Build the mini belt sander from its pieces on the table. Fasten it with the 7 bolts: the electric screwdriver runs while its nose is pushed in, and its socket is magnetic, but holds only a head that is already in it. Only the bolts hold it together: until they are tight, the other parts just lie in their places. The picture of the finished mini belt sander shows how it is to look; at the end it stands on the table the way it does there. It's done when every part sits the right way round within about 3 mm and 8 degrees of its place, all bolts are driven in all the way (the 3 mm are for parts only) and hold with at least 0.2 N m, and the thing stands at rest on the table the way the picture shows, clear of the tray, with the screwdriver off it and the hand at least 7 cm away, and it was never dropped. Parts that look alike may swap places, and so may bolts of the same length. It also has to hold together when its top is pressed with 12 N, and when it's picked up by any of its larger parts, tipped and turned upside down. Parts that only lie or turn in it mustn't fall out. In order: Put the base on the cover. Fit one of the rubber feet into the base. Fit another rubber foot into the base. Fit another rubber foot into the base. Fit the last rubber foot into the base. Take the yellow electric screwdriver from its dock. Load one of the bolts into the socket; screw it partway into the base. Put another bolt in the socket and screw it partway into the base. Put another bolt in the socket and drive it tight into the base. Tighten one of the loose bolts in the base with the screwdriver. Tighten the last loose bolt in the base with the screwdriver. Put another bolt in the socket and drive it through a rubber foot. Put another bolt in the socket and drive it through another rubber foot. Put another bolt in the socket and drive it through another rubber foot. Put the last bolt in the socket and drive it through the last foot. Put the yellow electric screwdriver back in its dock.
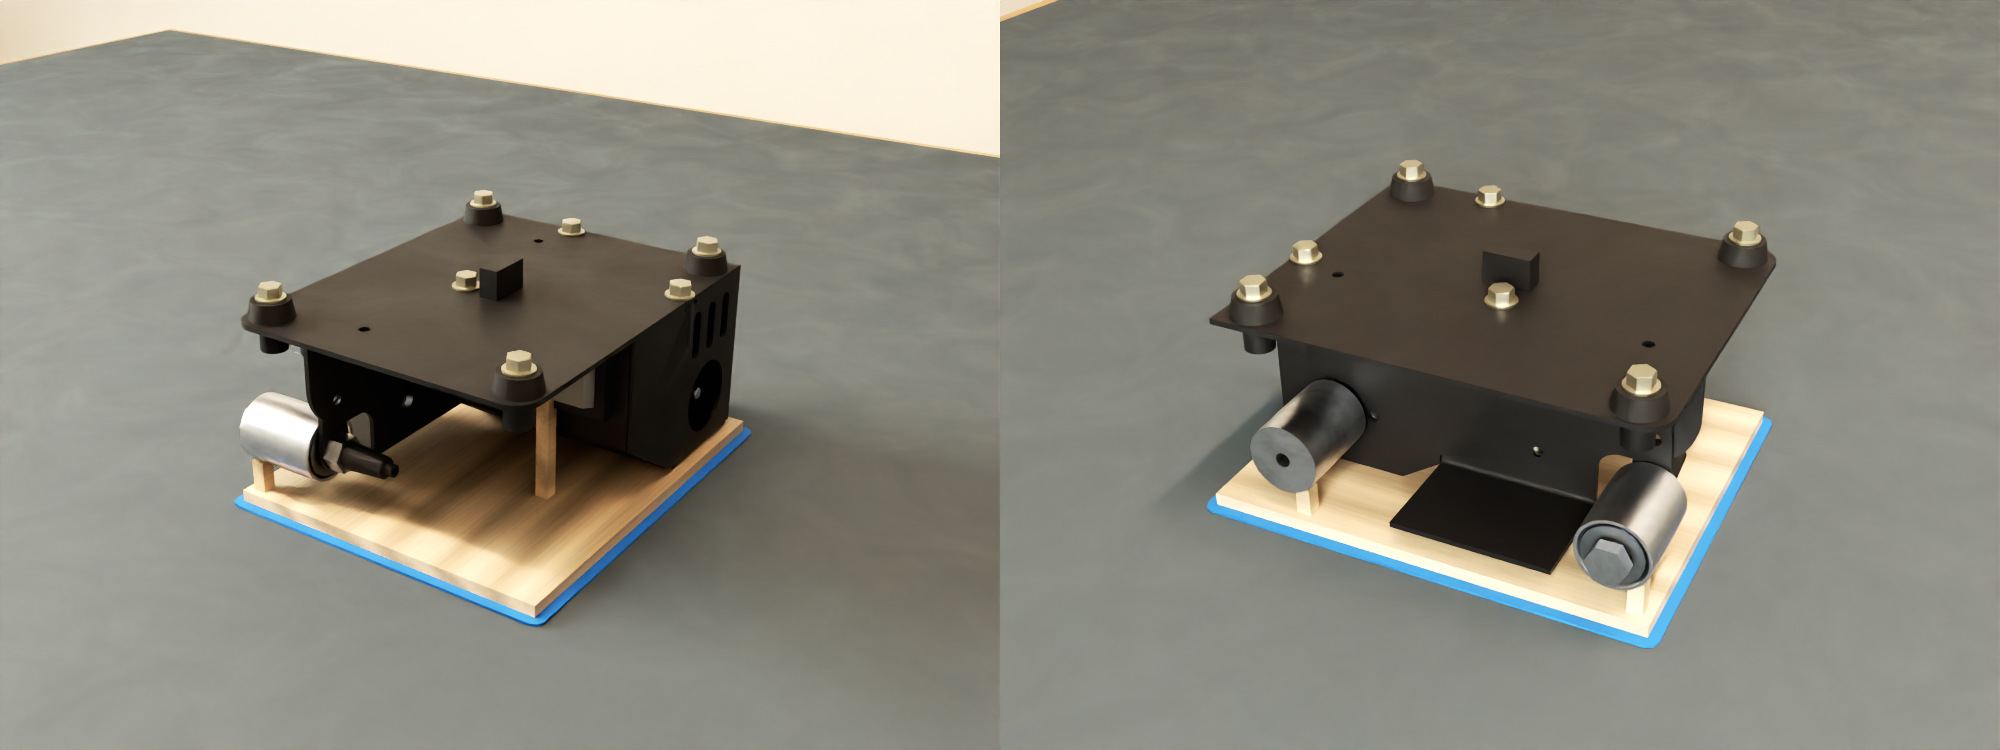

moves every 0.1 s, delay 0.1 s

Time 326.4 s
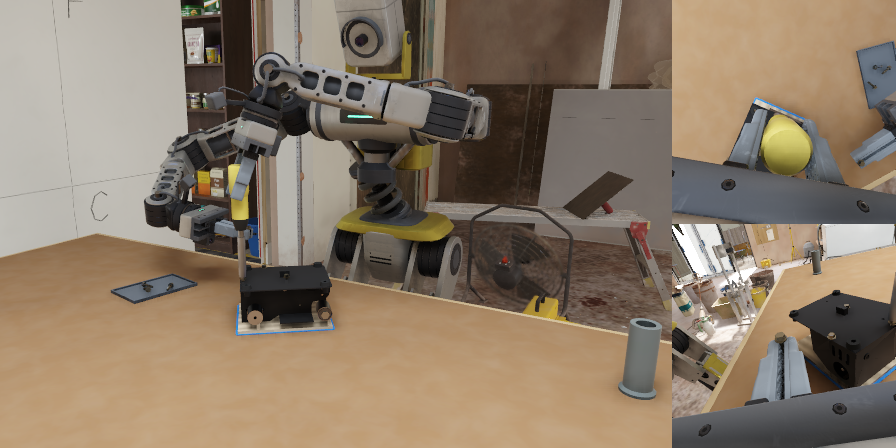C513 R458574535593516465465500406004e406544623 L457548495467594488466500594034e545512494

L500508500
L500508500
L500508500
L500508500
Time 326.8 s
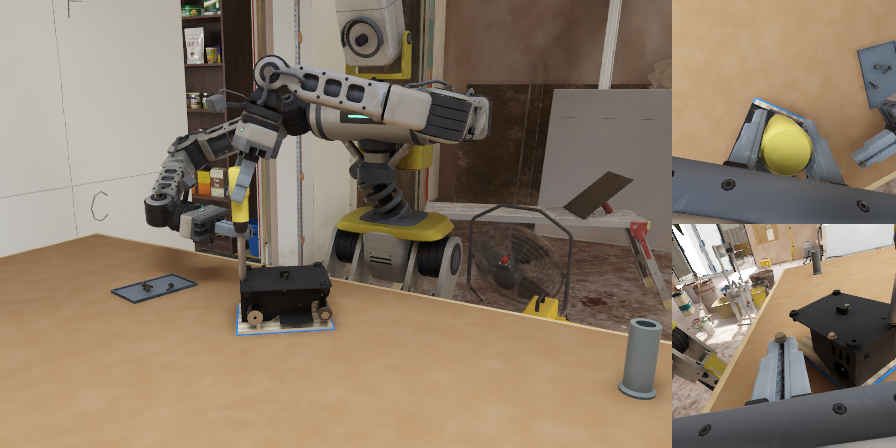C513 R458574535593516465465500406004e406544623 L457549495467594488466500594034e545513494

hold
L500506500
hold
hold
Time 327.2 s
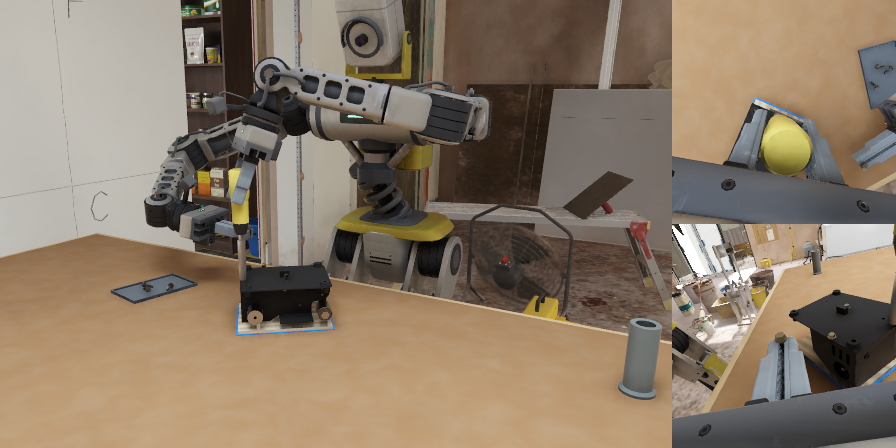C513 R458574535593516465465500406004e406544623 L457549495467594488466500594034e545514494

hold
hold
L500506500
hold
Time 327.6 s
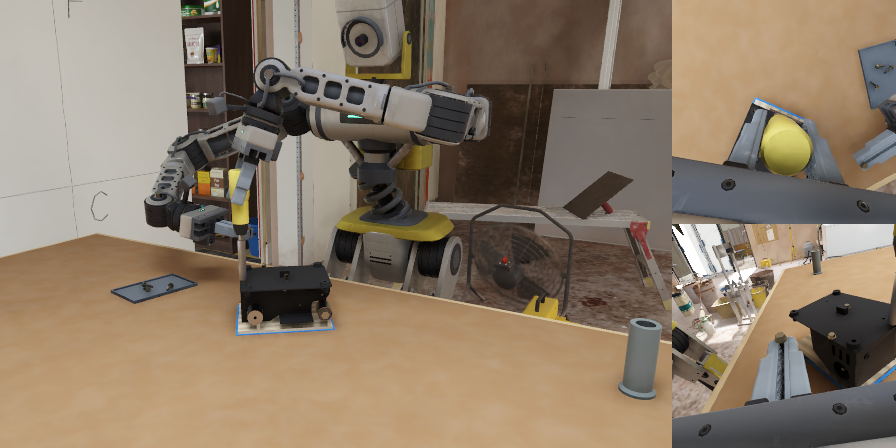C513 R458574535593516465465500406004e406544623 L457550495467594488466500594034e545514494

hold
L500506499
hold
L500506500
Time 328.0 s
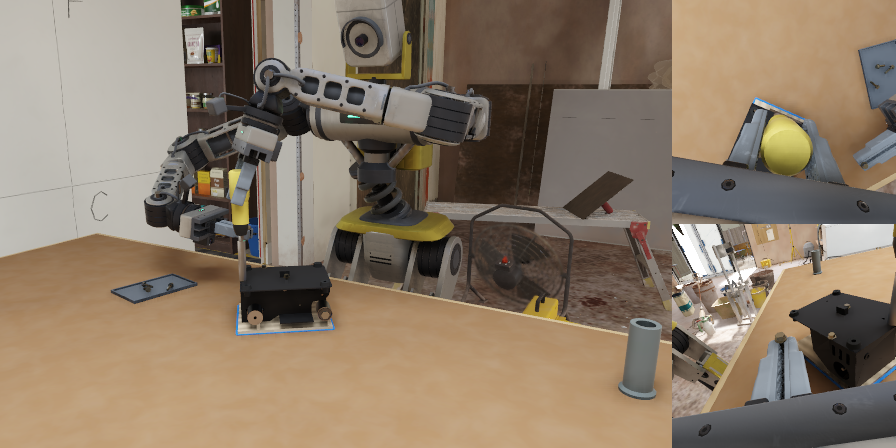C513 R458574535593516465465500406004e406544623 L457550495467594488466500594034e545514494

L500506500
hold
hold
hold
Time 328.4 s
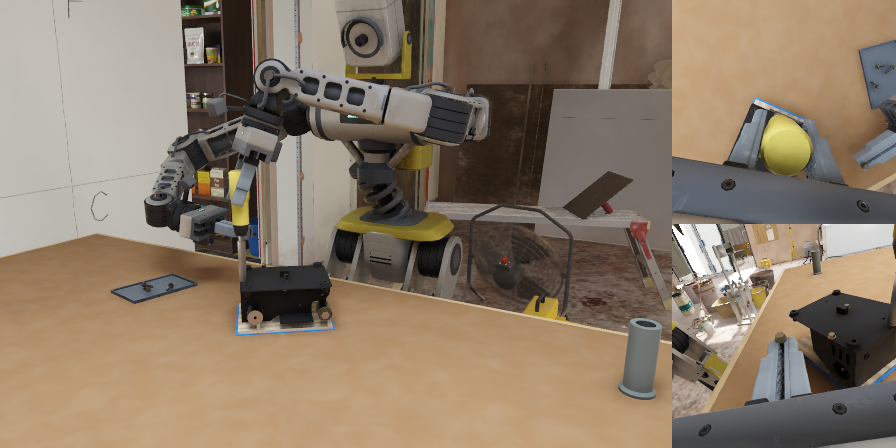C513 R458574535593516465465500406004e406544623 L457550495467594488466500594034e545514494

L500506500
hold
hold
hold
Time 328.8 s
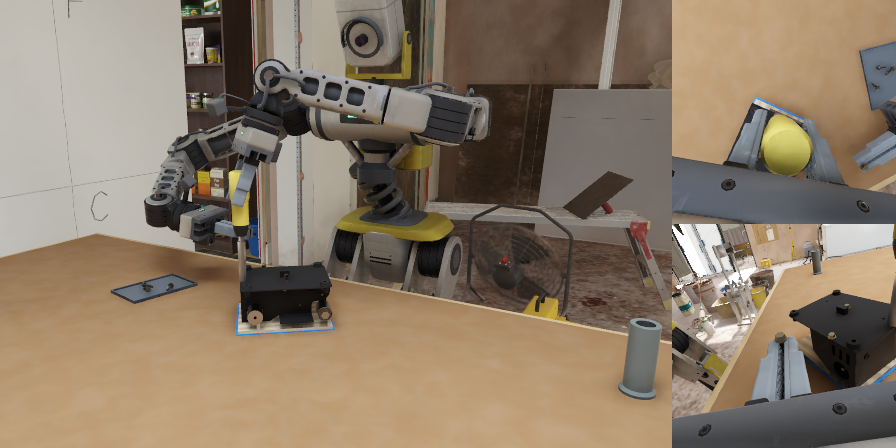C513 R458574535593516465465500406004e406544623 L457550495467594488465500594034e545514494

hold
hold
hold
hold
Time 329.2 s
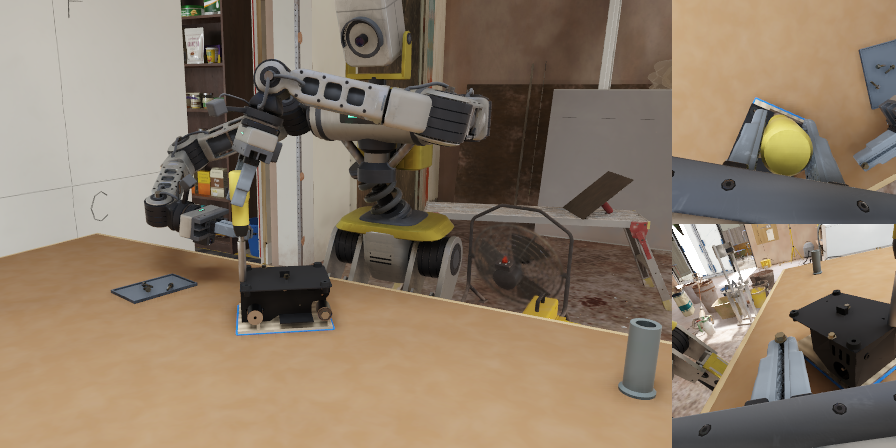C513 R458574535593516465465500406004e406544623 L457550495467594488466500594034e545514494

hold
hold
hold
hold
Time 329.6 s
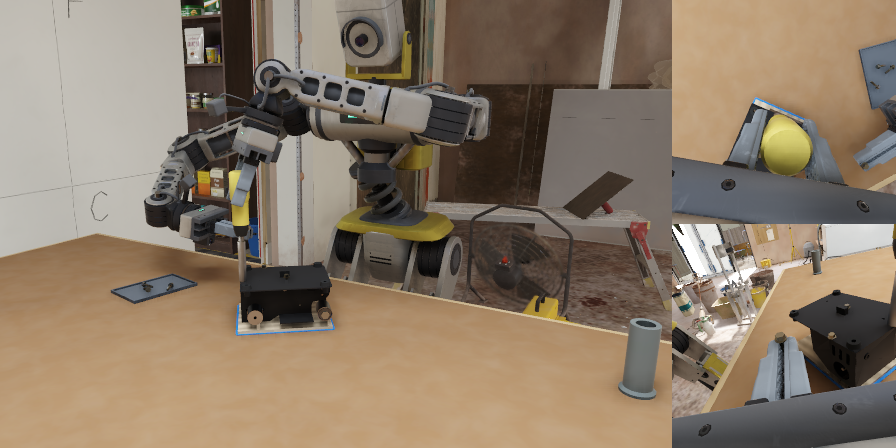C513 R458574535593516465465500406004e406544623 L457550495467594488466500594034e545514494

hold
hold
hold
hold
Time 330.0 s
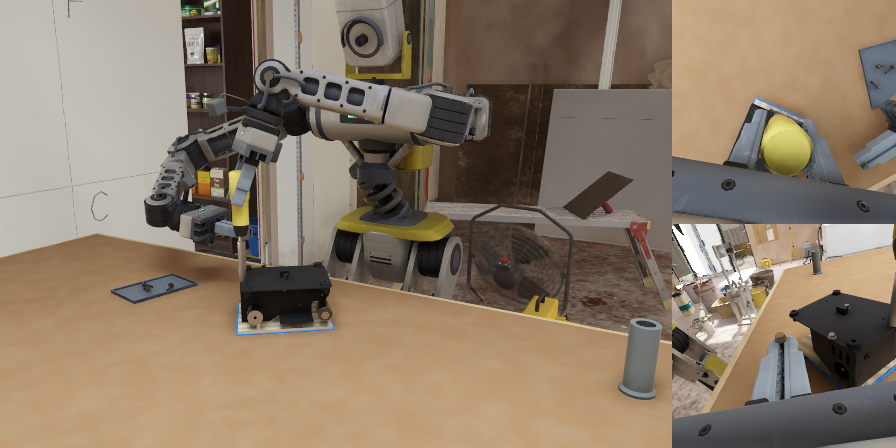C513 R458574535593516465465500406004e406544623 L457550495467594488466500594034e545514494

hold
hold
hold
hold
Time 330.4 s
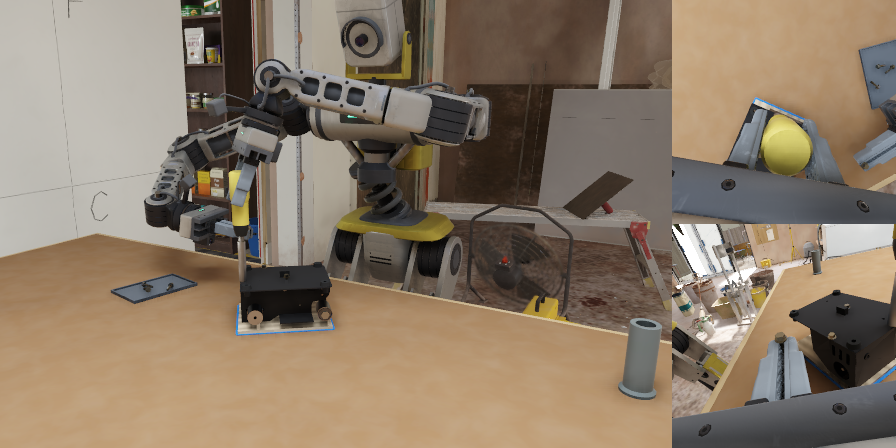C513 R458574535593516465465500406004e406544623 L457550495467594488466500594034e545514494

hold
hold
hold
L500504499
